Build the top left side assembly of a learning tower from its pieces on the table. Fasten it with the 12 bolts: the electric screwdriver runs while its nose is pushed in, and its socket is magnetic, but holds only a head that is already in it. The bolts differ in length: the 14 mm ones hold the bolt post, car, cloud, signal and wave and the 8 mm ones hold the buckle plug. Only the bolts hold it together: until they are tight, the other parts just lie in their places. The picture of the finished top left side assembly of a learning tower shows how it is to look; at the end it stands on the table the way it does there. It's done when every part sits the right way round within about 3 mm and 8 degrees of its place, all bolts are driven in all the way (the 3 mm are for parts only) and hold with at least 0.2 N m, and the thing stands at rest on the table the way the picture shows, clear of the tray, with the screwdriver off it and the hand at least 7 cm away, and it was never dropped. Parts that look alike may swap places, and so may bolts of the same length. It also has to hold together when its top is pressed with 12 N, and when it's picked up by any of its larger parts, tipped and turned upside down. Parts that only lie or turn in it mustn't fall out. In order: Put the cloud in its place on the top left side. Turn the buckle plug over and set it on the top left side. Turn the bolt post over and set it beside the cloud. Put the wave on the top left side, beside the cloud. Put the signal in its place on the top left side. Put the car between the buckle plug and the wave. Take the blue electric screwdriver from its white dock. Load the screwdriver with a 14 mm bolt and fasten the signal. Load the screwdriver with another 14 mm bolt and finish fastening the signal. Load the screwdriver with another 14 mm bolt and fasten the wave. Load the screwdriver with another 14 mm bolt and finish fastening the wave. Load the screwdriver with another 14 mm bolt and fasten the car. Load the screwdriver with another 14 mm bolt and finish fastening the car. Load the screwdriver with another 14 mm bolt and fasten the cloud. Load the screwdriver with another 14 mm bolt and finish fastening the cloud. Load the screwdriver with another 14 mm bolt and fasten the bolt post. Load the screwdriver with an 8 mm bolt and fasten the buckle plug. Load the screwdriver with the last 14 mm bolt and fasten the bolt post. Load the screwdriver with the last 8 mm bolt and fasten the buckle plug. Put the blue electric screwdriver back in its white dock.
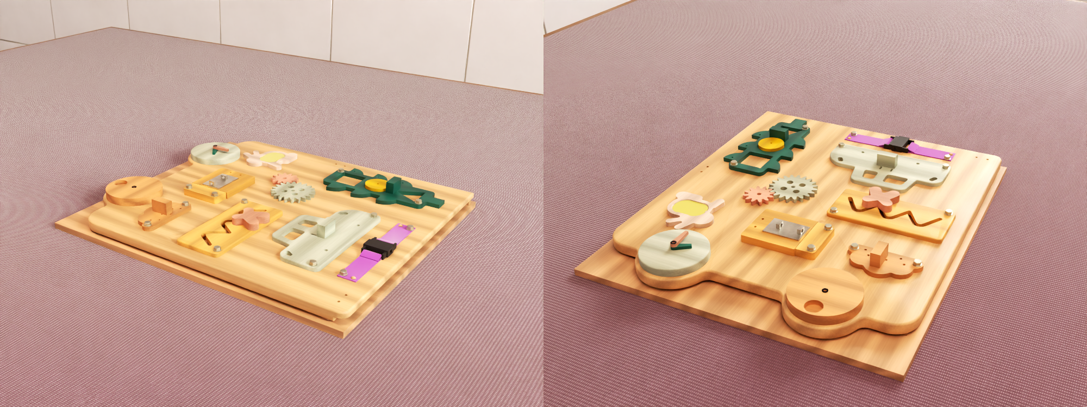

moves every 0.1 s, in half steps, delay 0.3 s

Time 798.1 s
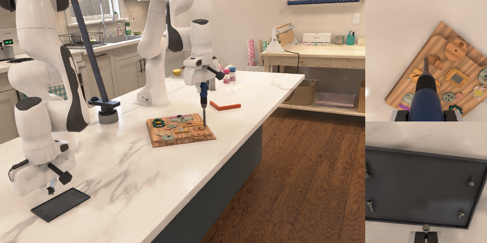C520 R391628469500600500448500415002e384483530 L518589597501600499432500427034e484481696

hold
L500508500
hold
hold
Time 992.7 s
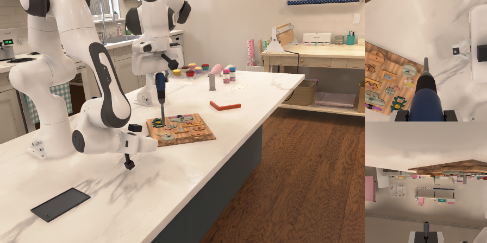C520 R461614529563535569426501568002e399487534 L476565546500600499419500441034e484501666

R428518419461498535500
R429518418458498535500
R427518418458498535500
R427518418461496535500
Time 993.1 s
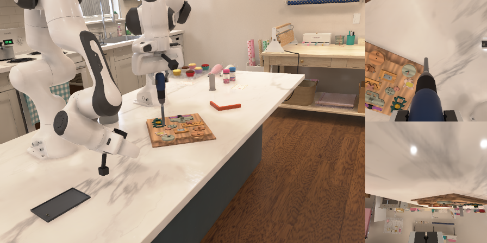C520 R445618512551566555425502566002e392482538 L476565546500600499419500441034e484501666

R425516416461496535500
R427516418461498535500
R428516419459498533500
R438520429465498530500
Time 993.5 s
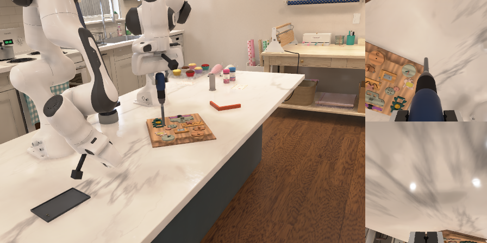C520 R430622494531589534423502564002e389481540 L476565546500600499419500441034e484501666

R450522443472498526500e541520489
R467524462480498517500
R483528480489498509500
R494532492
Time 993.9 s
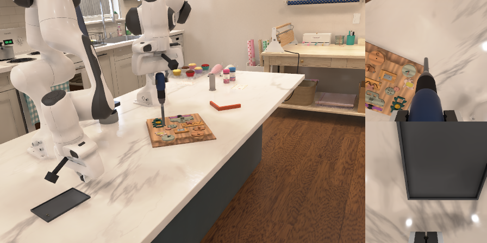C520 R415625478509599509422501563002e392482538 L476565546500600499419500441034e484501666

R499530499499500501500
R500522500
R500514500
R500508500
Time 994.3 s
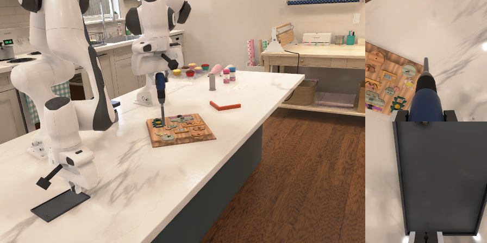C520 R410631472501600500421500562002e399487534 L476565546500600499419500441034e484501666

R499506499
R500506500
R500506500
R500504500
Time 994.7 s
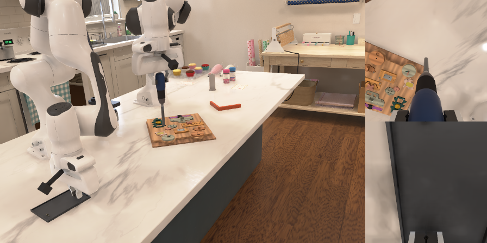C520 R410634472500600500421500562002e401489532 L476565546500600499419500441034e484501666

R500502500
hold
hold
R500500500500500500514
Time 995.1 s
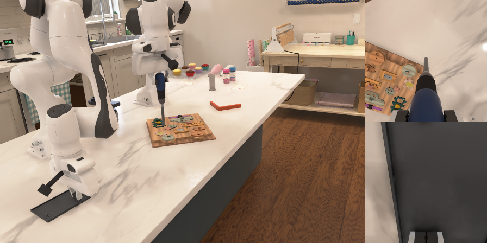C520 R410635472500600500421500562002e401490531 L476565546500600499419500441034e484501666

R500500500500500500509
hold
hold
hold
hold
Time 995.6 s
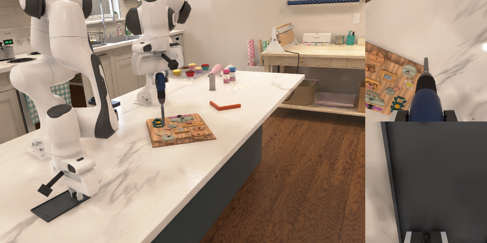C520 R410636472500600500421500562015e401490531 L476565546500600499419500441034e484501666

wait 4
R500498500
R500494500
R500488500
R500482500
R500474500
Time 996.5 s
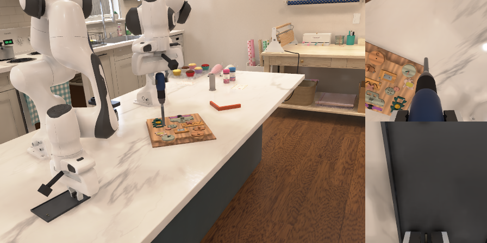C520 R410635472500600500421500562011e401490531 L476565546500600499419500441034e484501666

R500470500
R500468500
R500470500
R500476500
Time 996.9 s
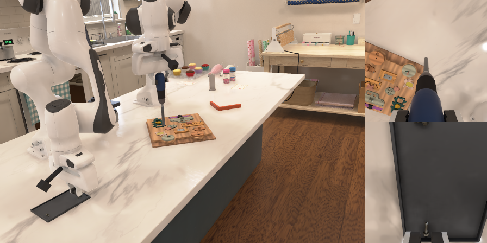C520 R410631472501600500421500562011e399488534 L476565546500600499419500441034e484501666

R500484500
R500490500
hold
hold
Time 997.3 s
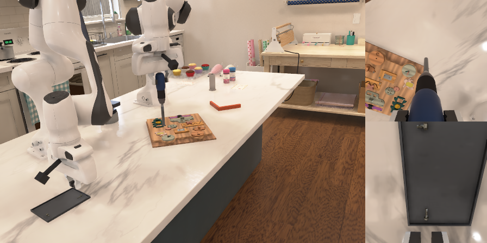C520 R410625472500600500421500562011e395484538 L476565546500600499419500441034e484501666

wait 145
R500502500
R500504500
R500508500
R500512500
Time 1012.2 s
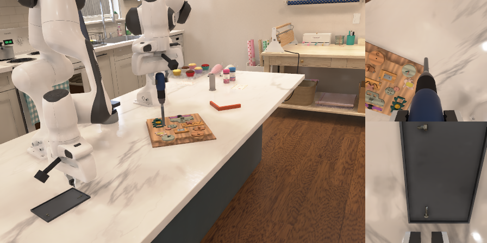C520 R410624472500600500421500562011e395483539 L476565546500600499419500441034e484501666

R500514500
R500512500500498500500
hold
hold
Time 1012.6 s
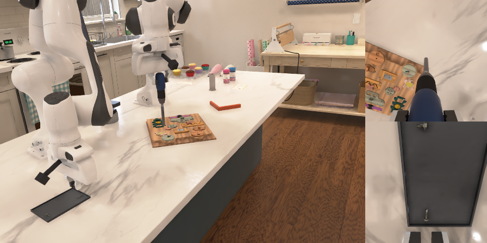C520 R410626472500600500421500562011e396484538 L476565546500600499419500441034e484501666

R500500500
hold
hold
hold
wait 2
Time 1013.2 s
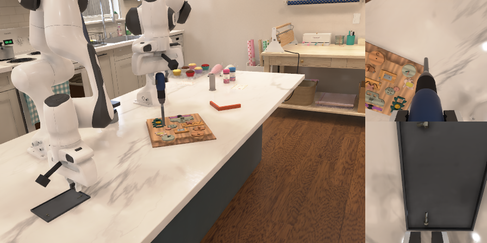C520 R410628472500600500421500561011e397485537 L476565546500600499419500441034e484501666

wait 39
R501506501
R501514501
R500524500
R500530500500502500500
R500528500
R500520500
R500512500
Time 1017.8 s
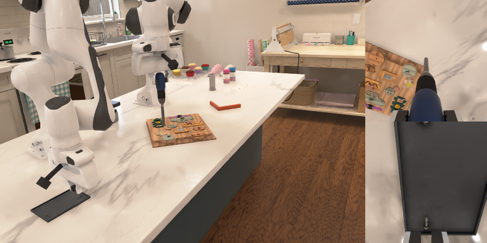C520 R410630472500600500421500561011e399487535 L476565546500600499419500441034e484501666

R500508500
R500504500
R500502500
R500502500
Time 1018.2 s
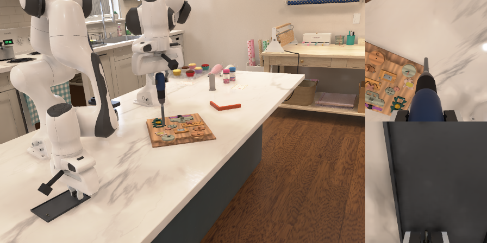C520 R410635472500600500421500562011e401490531 L476565546500600499419500441034e484501666

hold
hold
hold
hold
